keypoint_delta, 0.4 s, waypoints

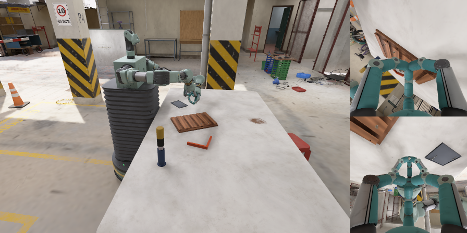R 136 536 1396, 25 82 51, -59 -29 75, 14, tips 0 -15 132, 13 7 132, -13 7 133. L 148 631 1425, -30 72 -63, 29 69 66, 0, tips 0 8 131, 7 -4 131, -7 -4 131. Base. Camera 702, 0 47 88, 100 0 0

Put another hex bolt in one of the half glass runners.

R509519519501500501501500501t500500500i500500500m500500500 L501505492492483484494487492t500499499i497501498m503501498 B500500500
